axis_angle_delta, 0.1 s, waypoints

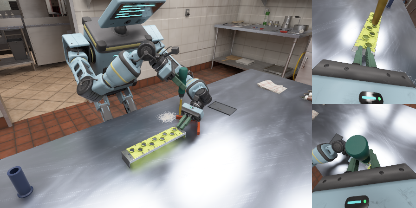R 658 8 279, 47 56 -69, 76 -64 0, 29. L 655 17 56, 15 -88 -45, -99 -17 0, 11. Base. Camera 1175 -518 601, -70 52 -49, 60 80 0

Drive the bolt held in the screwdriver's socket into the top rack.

right position: 0.0 0.2 -1.3; rotation: -0.46 0.53 0.72 0.7; gripper: 0.0
left position: -0.1 0.1 -0.5; rotation: -1.00 -0.07 0.01 1.8; gripper: 0.7
base: 0.0 0.0 0.0
